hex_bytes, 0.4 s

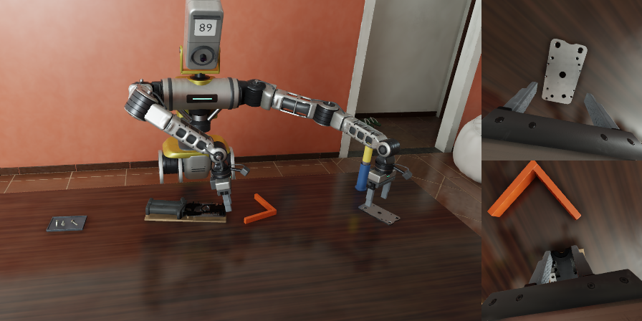R -6 777 1231, 21 98 0, 3 0 -100, 38. L 545 767 1296, 0 100 -1, -77 -1 -64, 91. Base. Camera 823, 2 44 90, 100 -5 0

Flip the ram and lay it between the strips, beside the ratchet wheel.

8247F97DC802726804BED8008008008008008002B4800800800
